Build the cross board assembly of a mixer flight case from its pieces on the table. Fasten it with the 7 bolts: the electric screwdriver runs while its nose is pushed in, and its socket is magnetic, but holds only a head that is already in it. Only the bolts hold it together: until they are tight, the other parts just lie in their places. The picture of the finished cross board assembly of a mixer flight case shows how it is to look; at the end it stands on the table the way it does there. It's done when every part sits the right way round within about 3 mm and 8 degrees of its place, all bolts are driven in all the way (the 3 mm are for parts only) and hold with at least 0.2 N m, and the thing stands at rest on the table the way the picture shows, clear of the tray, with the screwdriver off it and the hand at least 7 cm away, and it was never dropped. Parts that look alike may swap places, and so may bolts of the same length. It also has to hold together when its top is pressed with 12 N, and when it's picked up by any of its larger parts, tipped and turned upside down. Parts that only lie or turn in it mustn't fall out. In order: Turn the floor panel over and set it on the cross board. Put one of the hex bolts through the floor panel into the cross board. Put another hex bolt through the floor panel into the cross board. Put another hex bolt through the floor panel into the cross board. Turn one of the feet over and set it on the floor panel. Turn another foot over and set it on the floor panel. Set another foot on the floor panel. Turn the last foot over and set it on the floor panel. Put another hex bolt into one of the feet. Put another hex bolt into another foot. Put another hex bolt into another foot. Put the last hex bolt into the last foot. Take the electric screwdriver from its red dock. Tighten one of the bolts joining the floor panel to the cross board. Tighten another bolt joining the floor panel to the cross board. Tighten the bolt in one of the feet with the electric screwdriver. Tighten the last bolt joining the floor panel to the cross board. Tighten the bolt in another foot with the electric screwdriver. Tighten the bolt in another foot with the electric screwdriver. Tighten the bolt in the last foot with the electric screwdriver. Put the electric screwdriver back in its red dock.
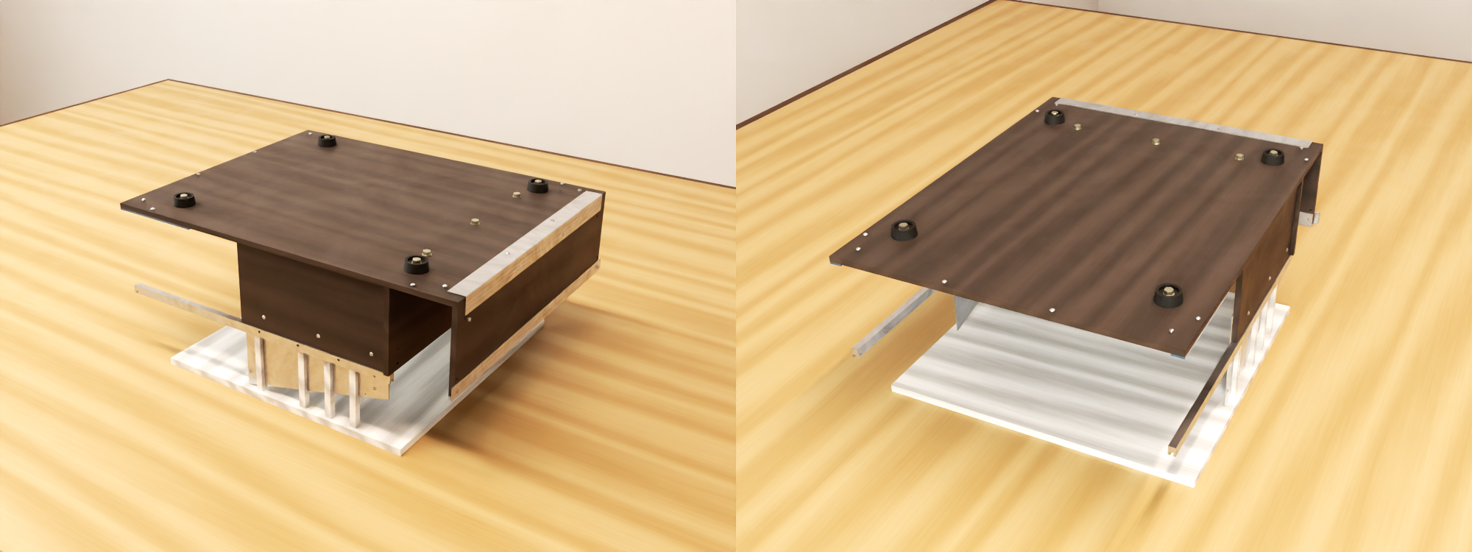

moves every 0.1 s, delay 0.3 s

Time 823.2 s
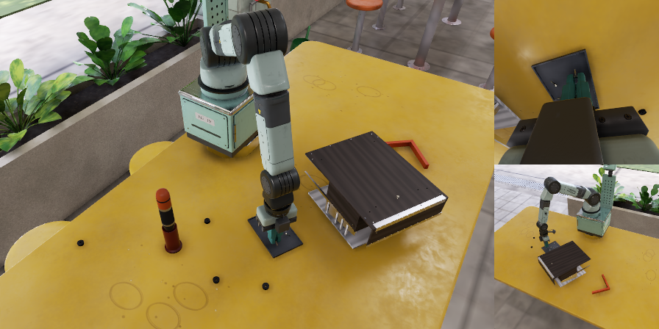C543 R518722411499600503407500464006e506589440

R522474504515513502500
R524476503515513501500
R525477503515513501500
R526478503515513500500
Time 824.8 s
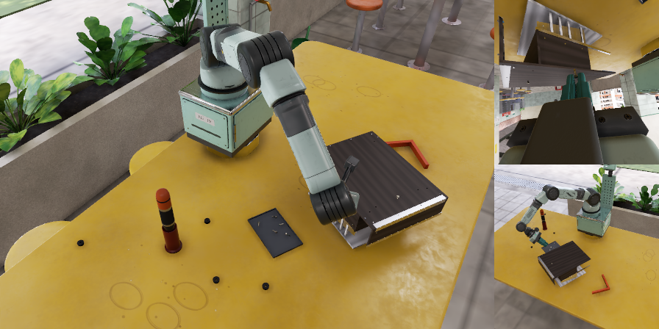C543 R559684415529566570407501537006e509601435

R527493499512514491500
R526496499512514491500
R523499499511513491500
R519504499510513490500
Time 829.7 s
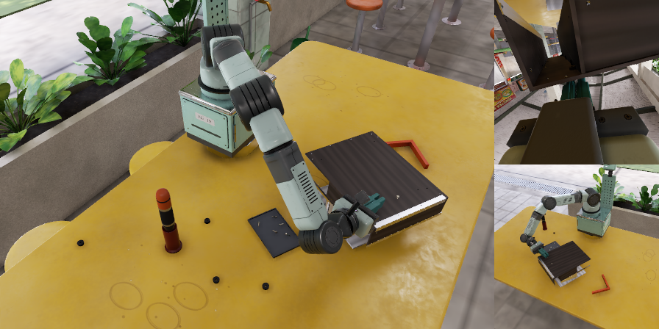C543 R584687415575518564435500576006e505623428

hold
R500501500
R500501500
hold
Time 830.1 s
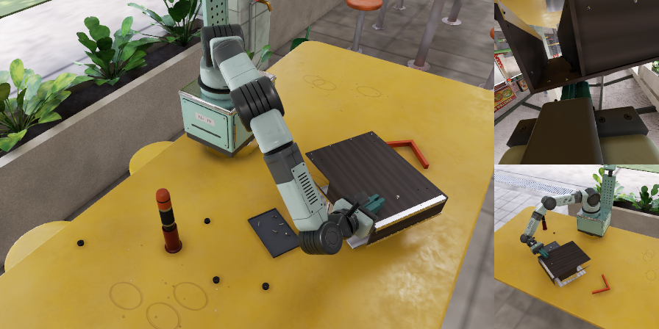C543 R584688415575518564435500576006e505624428

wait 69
R500501500500500499500
R500502500500500498500
R500501500500500498500
R500500500500500498514
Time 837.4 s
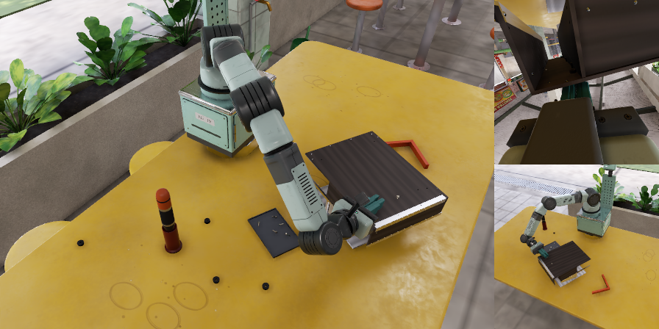C543 R584688415575518564435500576006e505624428

R500500500500500498509
hold
hold
hold
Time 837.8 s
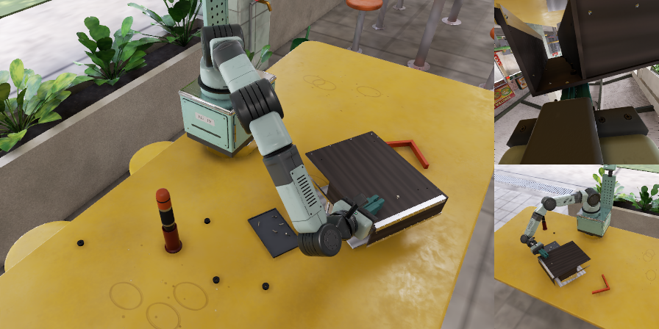C543 R584688415575516564435501576011e505625428

hold
hold
R500496500
R500490500499501501500
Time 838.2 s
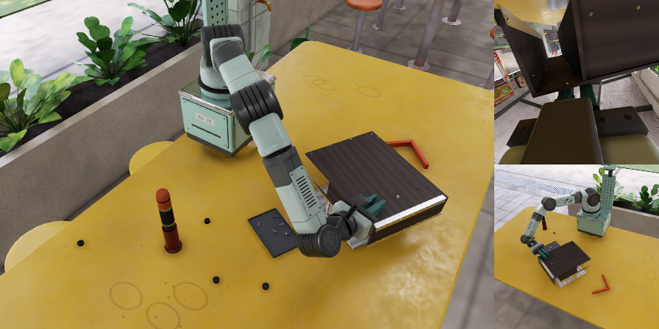C543 R584688415575516564435502576015e505626428

R498484499497504504500
R494481499494508508511
R489485499493511511500
R486491499492512512500
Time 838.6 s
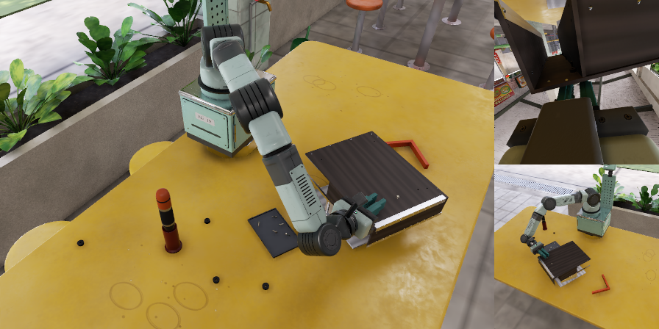C543 R584687415576516563435502576015e504624428

R482498500492512513500
R481501500492512514500
R478505500493513515500
R477507500494512515500
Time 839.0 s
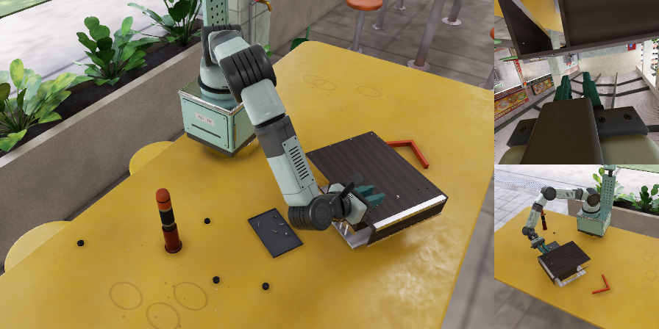C543 R580681414580532550447501585026e499604431

R475509500495512515500
R476510500495512515500
R475512501496513515500
R474514501496513515500
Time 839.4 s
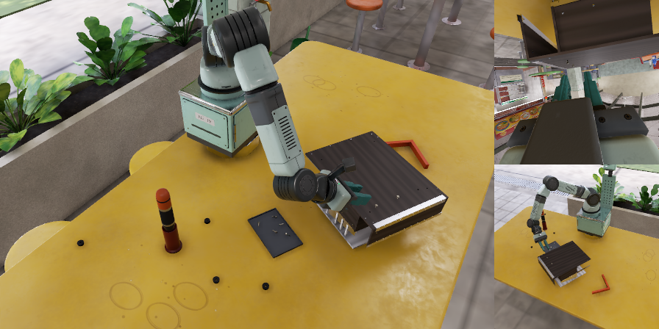C543 R571682414579553531463501593026e496588438

R474515501497512515500
R473516501498512516500
R474517502499513516500
R474518502499513516500
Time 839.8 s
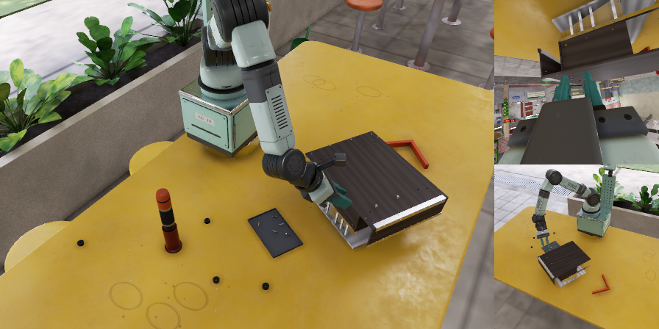C543 R560687414570570514480501598026e496578444

R473519503500513516500
R473520502501512516500
R473521503502512516500
R474522503502513516500
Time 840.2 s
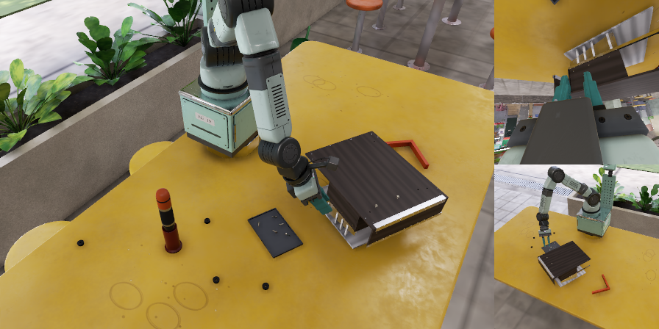C543 R549694415554584500498501600026e499573449

R475523504503513516500
R476525504504513516500
R478526503504512515500
R480526503504511514500
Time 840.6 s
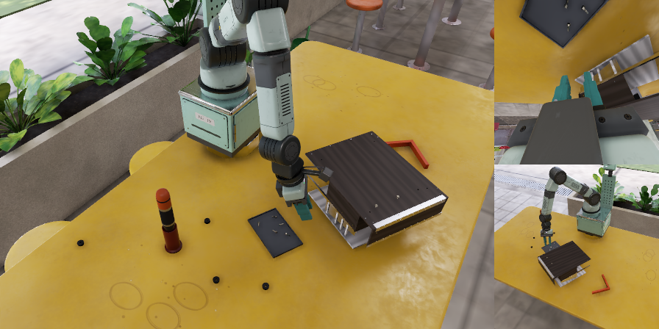C543 R538703416533594494516500599026e507574451

R484525503504510512500
R489522503504508510500
R493517502503506507500
R497511501502504504500
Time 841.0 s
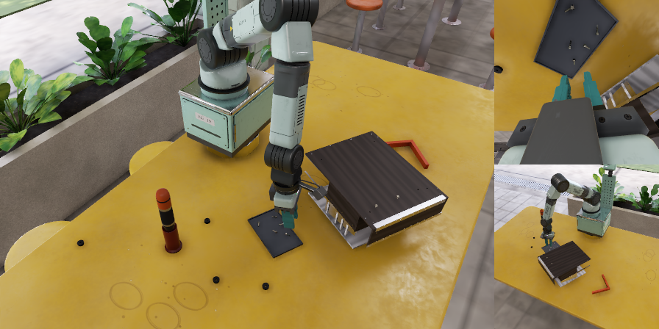C543 R529714417512599496533500594026e523581453

R498506500501502502500
hold
hold
hold
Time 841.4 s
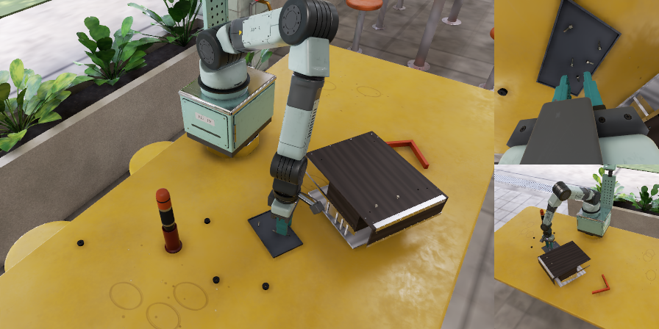C543 R525721418501600500542500591026e533589454

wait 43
R500500500500500500489
R500501500
R500503500
R501507500500501500500
R501510500
R500510500
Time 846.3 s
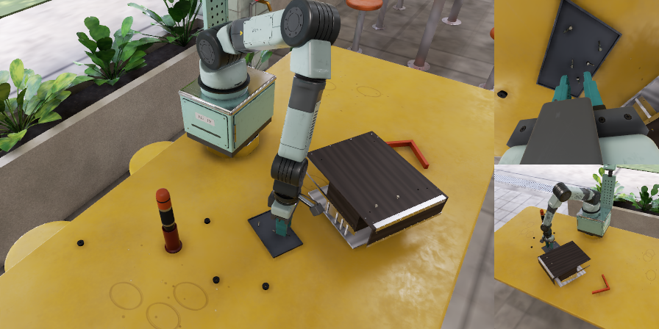C543 R525721418500600500542500591026e534590454

R500509500
R500506500
R500504500
hold
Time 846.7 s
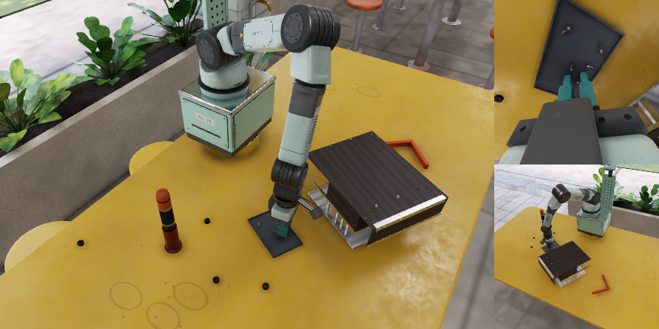C543 R525725418500600500543500590015e534593452

hold
hold
R500500500500500500485
hold
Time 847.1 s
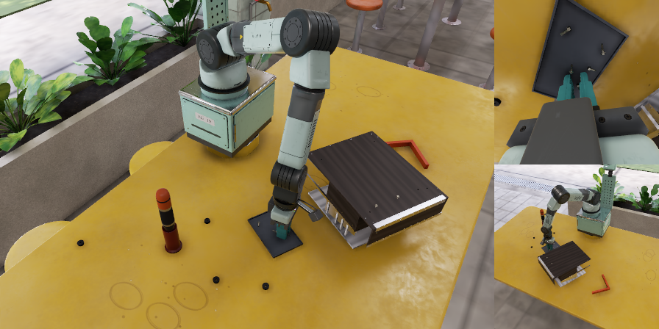C543 R525727418500600500543500590015e533594451

hold
hold
hold
hold
hold
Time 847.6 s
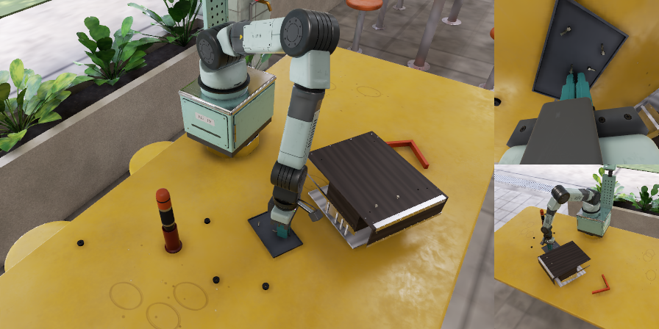C543 R525727418500600500543500590006e533594451

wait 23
R500496500
R501490500500499501500
R503479501501495503500
R506468502502492506500
R510463503503489509500
R515462503503486511500
R520465504503485512500
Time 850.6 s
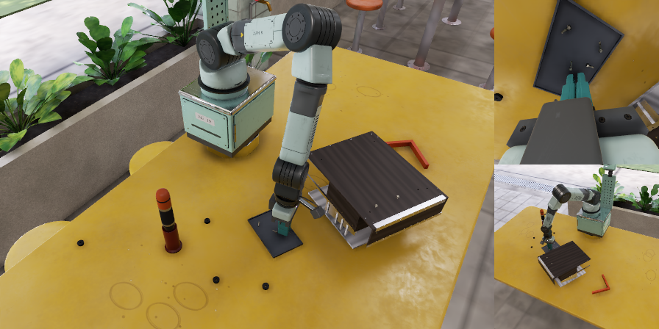C543 R526723418499600500540500592006e535592455

R523468504503485513500
R526471504502485513500
R527473504501485513500
R528476504501485512500
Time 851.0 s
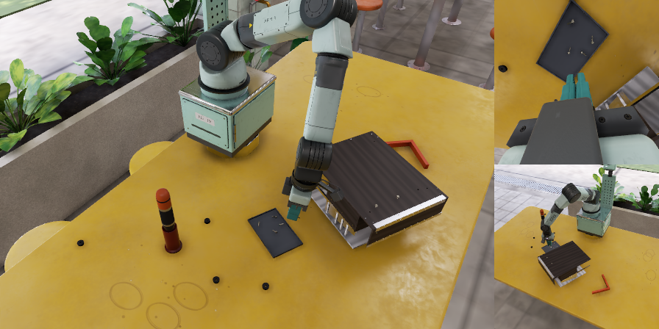C543 R532707420485599503523501597006e547587471

R529477504500485512500
R531478504499485512500
R531479504498485512500
R531481504498485512500
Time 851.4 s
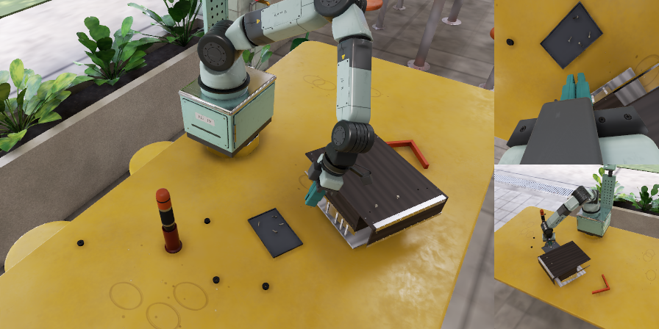C543 R543696421467594499501501600006e556589485

R532482504498485512500
R533483503497485512500
R534483503496485511500
R533485503495485511500
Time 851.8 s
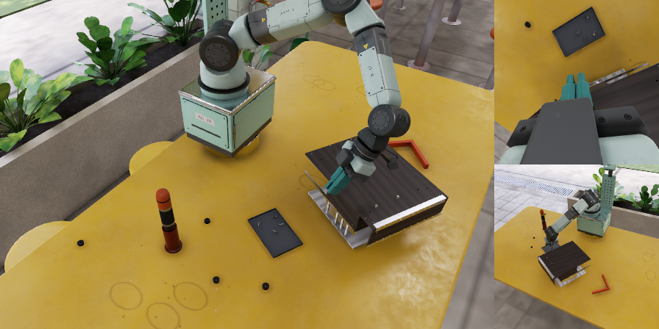C543 R556687423453587488479502598006e562593496

R534486502494485511500
R534488502494485510500
R533489502494485510500
R534490502493485510500
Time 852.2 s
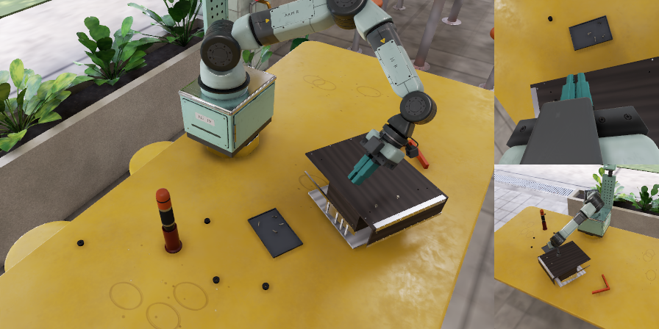C543 R569680425443578473458502591006e566599504

R534492503492485509500
R534494502492485509500
R534496502492485509500
R533498502491485508500
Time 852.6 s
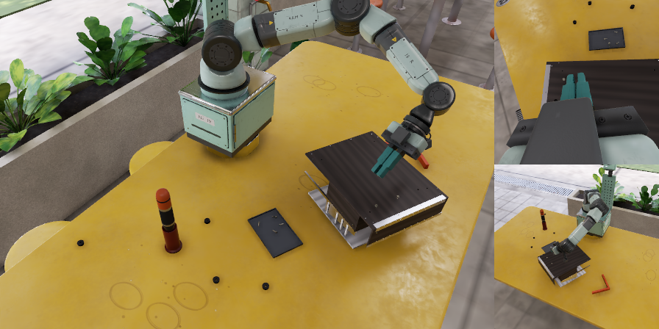C543 R582675426441567456442502581006e569607511

R532500502490484507500
R530504502490484507500
R529508502490485506500
R526513501490485505500
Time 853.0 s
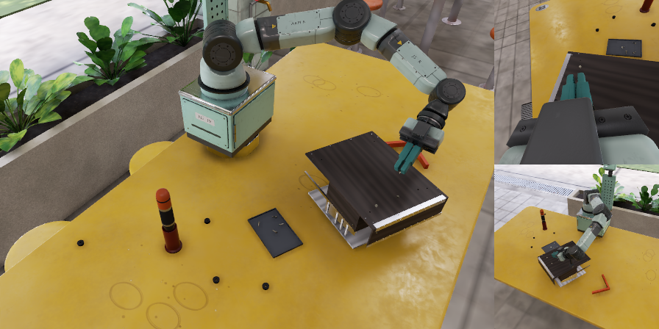C543 R598673427445552434424502565006e572616517

R522518501490486505500
R515521500492489504500
R510523500494492503500
R504519500496495501500
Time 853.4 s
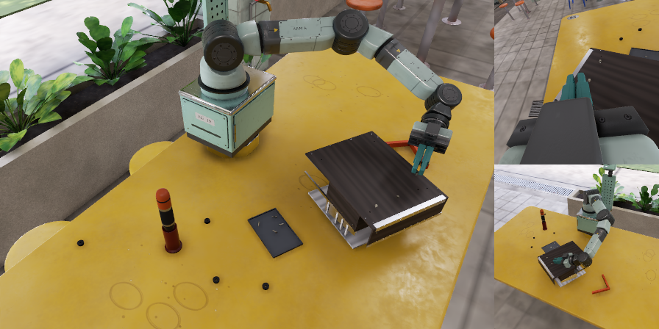C543 R608675428456538419413503548006e573626522

R502514501498497500500
R500507500500499500500
hold
hold
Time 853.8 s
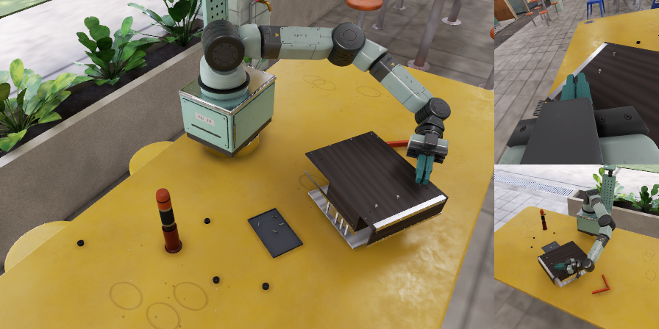C543 R614684428467527409406503535006e573637526

hold
hold
hold
hold
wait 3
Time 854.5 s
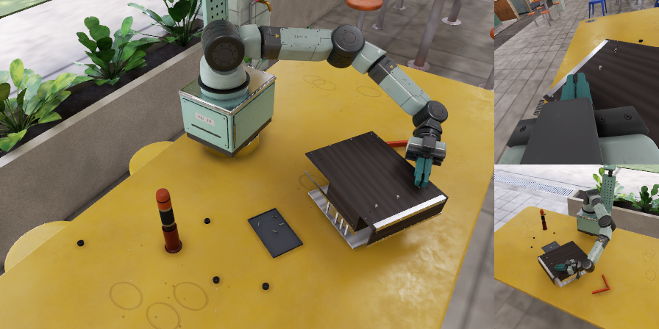C543 R614686428468527409406503534006e573638526

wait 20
R500501500
hold
R500502500500500499500
R500503500
R500503500
R500503500
R500502500
R500502500
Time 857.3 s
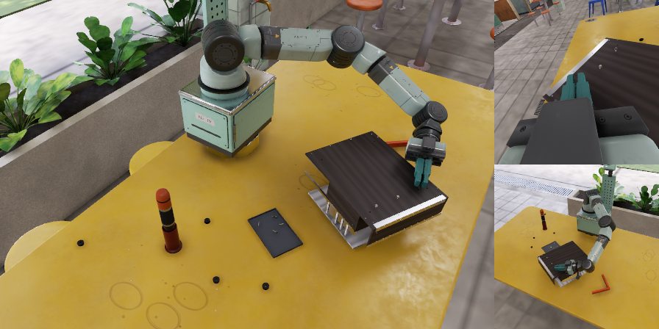C543 R614687428468527409406504534006e573638526

hold
R500501500
R500501500
hold
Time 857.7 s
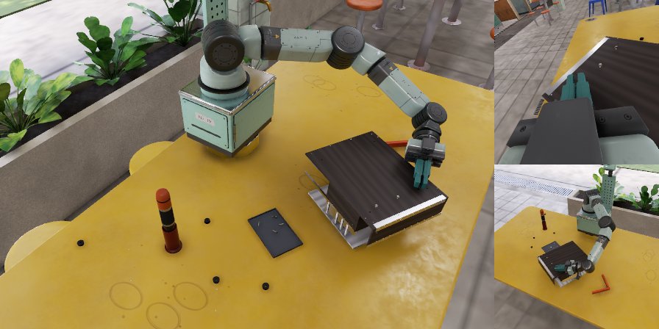C543 R614688428468527409406504534006e573639525

hold
hold
hold
hold
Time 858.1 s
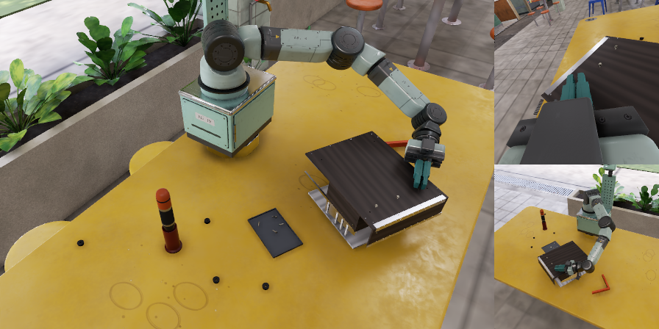C543 R614688428468527409406503534006e573639525

hold
hold
hold
hold
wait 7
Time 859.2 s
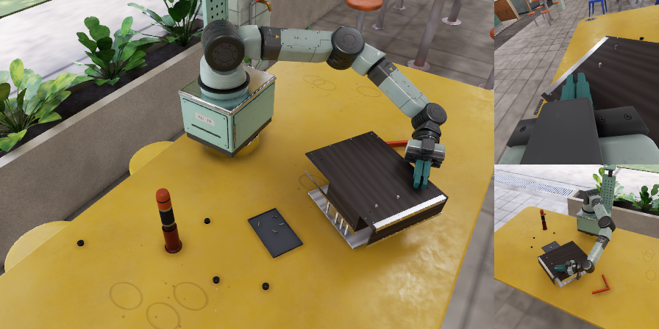C543 R614688428468527409406503534006e573639525

hold
hold
hold
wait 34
R500501500
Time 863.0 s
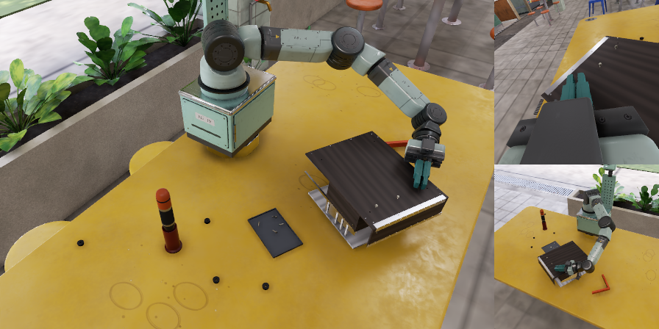C543 R614688428468527409406504534006e573639525

R500502500500500500514
R500502500500500500509
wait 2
R500498500
R499492500501501499500
R497485499504502498500
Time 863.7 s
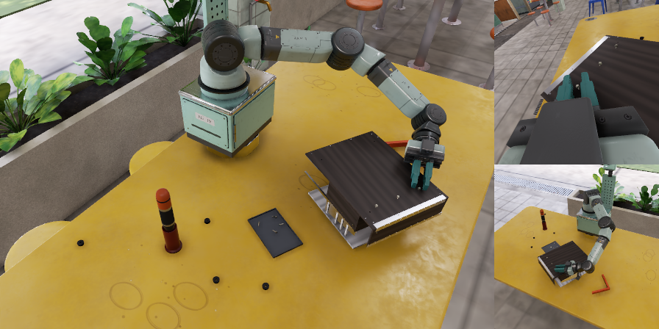C543 R614689428468527409406504534015e573640525

R492477497508503497500
R486474493511504496517
R478477490514506494500
R471484487516507492500
